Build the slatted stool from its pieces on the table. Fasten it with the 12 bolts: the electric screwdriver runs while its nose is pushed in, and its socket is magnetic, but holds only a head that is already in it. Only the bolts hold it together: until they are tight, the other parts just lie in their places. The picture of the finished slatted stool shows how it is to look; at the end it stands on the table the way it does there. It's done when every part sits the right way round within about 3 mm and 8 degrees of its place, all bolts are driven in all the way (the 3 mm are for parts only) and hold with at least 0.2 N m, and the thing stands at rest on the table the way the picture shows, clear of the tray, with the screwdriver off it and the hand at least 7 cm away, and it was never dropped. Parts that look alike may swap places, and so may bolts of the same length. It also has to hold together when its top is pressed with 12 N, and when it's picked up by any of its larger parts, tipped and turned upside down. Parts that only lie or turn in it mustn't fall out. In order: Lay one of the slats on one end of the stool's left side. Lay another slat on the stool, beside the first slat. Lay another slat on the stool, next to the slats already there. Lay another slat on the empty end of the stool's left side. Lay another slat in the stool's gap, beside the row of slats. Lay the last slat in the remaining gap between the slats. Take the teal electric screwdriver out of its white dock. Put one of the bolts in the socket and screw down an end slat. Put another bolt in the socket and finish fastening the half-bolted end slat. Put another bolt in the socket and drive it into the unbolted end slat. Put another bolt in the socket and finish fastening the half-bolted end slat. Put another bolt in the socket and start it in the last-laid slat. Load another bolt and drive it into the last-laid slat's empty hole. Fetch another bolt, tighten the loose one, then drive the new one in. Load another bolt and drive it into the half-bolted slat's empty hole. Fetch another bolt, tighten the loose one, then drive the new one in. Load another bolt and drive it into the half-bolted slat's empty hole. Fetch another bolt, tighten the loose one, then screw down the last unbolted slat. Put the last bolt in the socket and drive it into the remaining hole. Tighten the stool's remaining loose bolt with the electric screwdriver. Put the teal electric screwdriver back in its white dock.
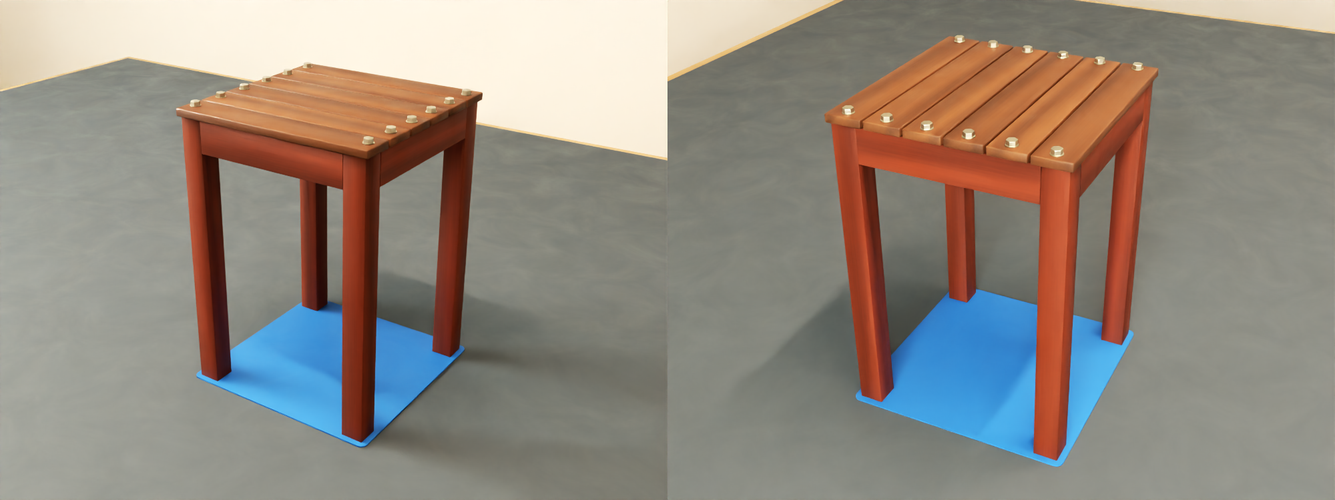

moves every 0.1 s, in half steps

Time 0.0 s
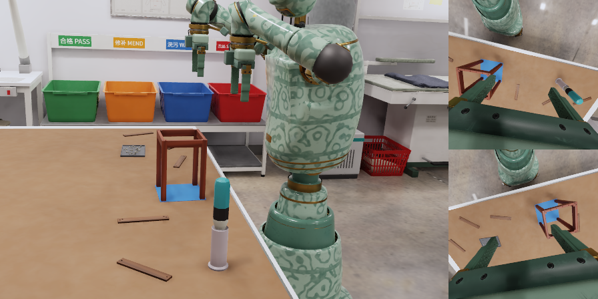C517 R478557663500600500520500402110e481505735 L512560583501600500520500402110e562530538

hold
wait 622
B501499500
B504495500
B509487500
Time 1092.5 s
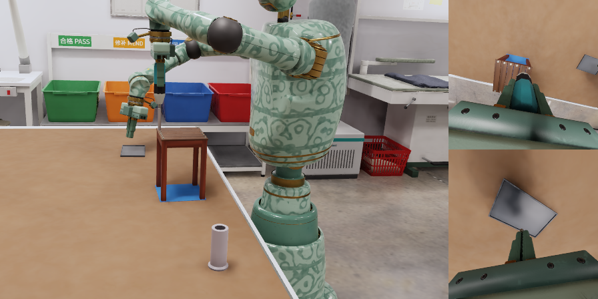C517 R410632724485597483583503445002e468544775 L451562628500600500477500597034e500519575

R541452420490408517500
R541452418490406522500
R541452420489406526500
R542452420489406530500
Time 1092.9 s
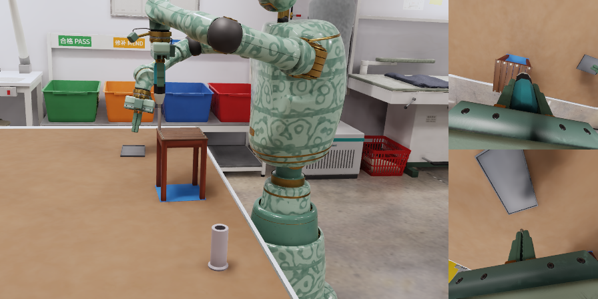C517 R418622708488594467598516508002e469541776 L451562627500600500477500597034e500519575

R541452420489408534500e498486499
R541450420487410538500
R541450420486410540500
R539448419485412544500
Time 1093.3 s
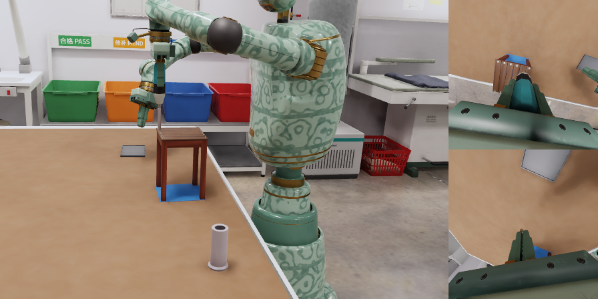C517 R427611691490587452566542563002e468539776 L451562627500600500477500597034e500519575

R539450419485414548500
R541452420485418553500
R541452420483420556500
R542452420483422558500e490496478
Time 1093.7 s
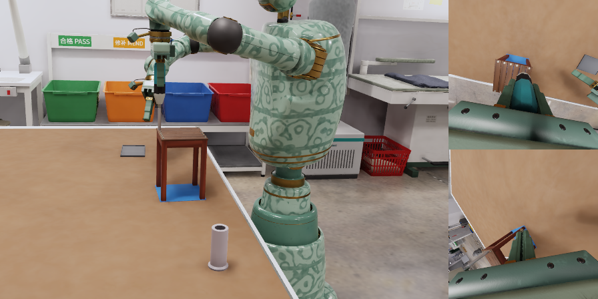C517 R435601674493578438500562578002e466539772 L451562627500600500477500597034e500519575

R542452420482424560500
R542454422481426562500
R542464420481428566500
R542474416480432570500
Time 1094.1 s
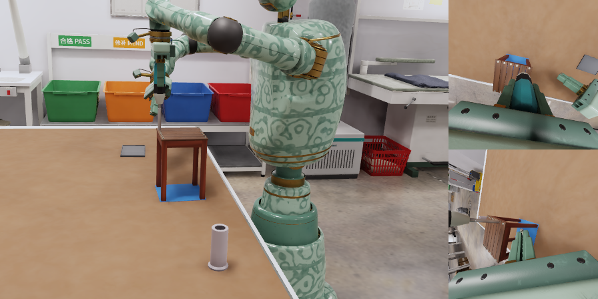C517 R444592657497567426435555553002e464540766 L451562628500600500477500597034e500519575

R546486413478436573500
R545496415478440573500
R543506425479448567500e488518449
R536518439482460554500
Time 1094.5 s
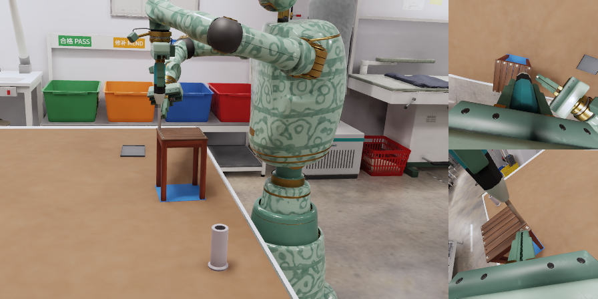C517 R453591639501554416402516510002e461544756 L451562627500600500477500597034e500519575

R525526459488474536500
R512528477494486517500
R506522492
R501514498
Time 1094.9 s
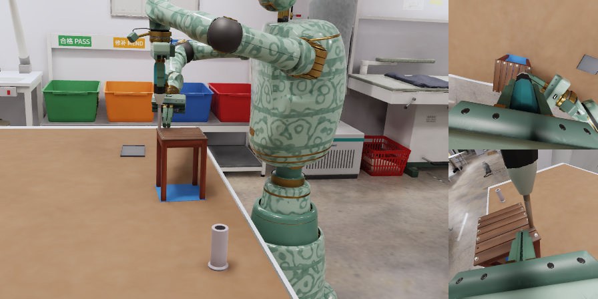C517 R456596633503550413400500496002e460547750 L451562627500600500477500597034e500519575

hold
R500506500
R500506500502500501500
hold
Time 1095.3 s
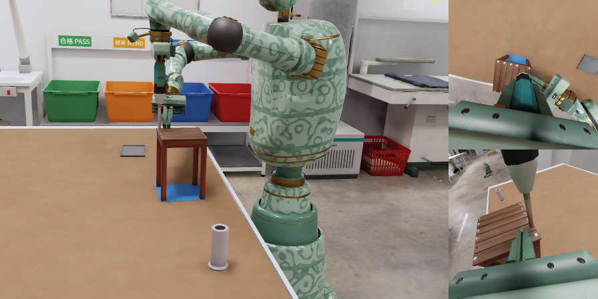C517 R456596633503549413400499496002e460548750 L451562628500600499477501597034e500519575

hold
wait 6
L500498500
L500492500
L500482500
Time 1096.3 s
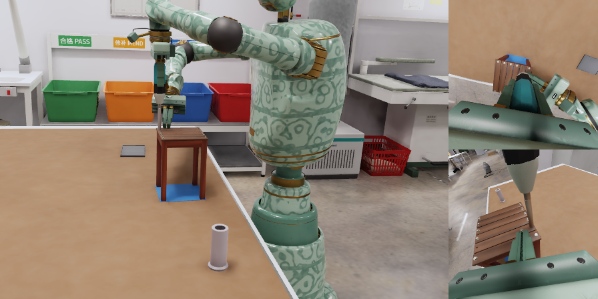C517 R456596633503549413400499496002e460548750 L451562628500600500477501597034e500519575

L500468500
R502504501 L502460501
R501500503 L502460501
R500492504501500498500 L501464503500502500500
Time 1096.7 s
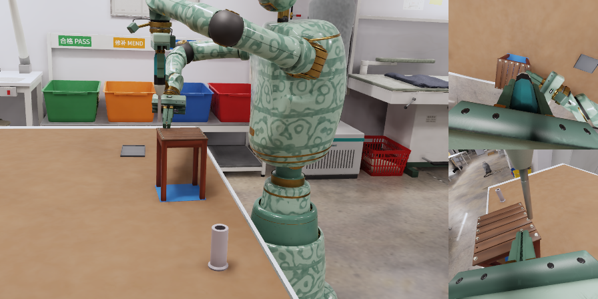C517 R456596633503550413400499496002e460548750 L451554628500600500477500597034e500515576

R498482505 L501468507500504500500
R494482519496496498500 L501474527500514500500
R490490537490490498500 L502480549499528502500
R482502555483484499500 L500486572499542502500
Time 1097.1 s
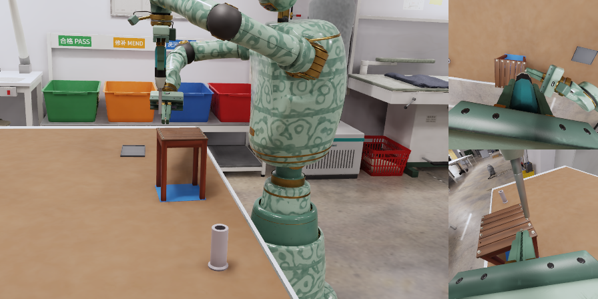C517 R454594638507546412400500492002e461548755 L451550634500600500492500600034e499511581

R479514567479480497500 L502492589500550500500e469496559
R480516563481480498500 L502494582502546501500
R486512546485486500500 L502496560502534501500
R491506525491492500500 L501496531502520501500
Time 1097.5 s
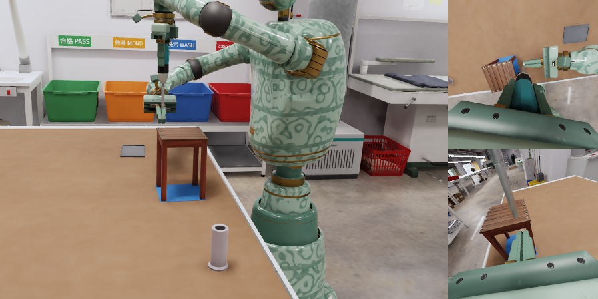C517 R451597650518535408402500480002e470566765 L451549650500600500521500598034e494510592

R496502509 L501496512
hold
hold
hold
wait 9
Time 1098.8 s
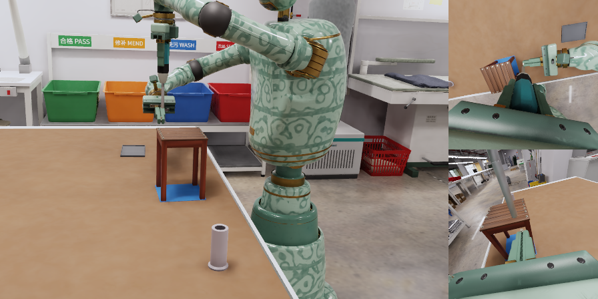C517 R450597650519535408402500479002e470567766 L451549650499600501522500597034e493510593

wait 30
L500502500
L500512500
L500524500
L498530499
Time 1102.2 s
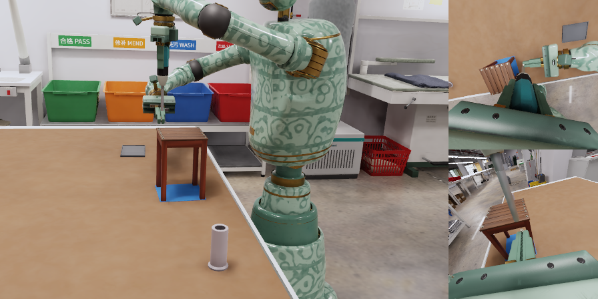C517 R450597650519535408402500479002e470567766 L450552650499600500522500597034e493512592

L497528501
L499516502
R502498501 L502506501
L502500501
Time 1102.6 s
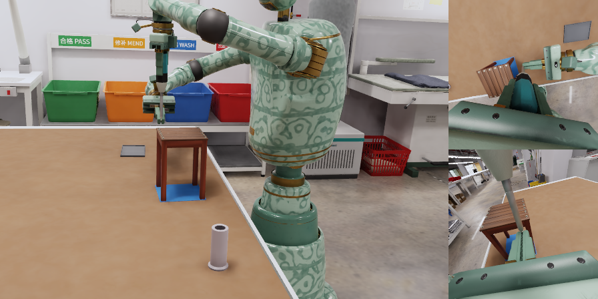C517 R450597650519535408402500479002e470567766 L450557651499600500522500597034e492515592

hold
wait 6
L501498498
hold
hold
